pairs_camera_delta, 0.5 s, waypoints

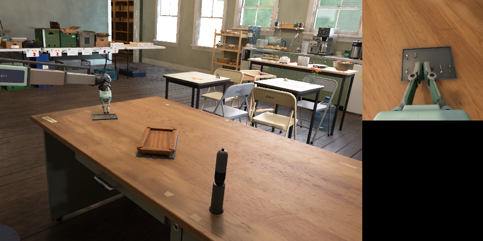R -460 -59 1862, 18 89 -42, -95 4 -31, 6. Base. Camera 578, 6 -95 -31

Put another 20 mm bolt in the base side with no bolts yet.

position x=+163 y=+10 z=-119 rotation rx=+32.7 ry=+4.6 rz=+10.9 grip=-6
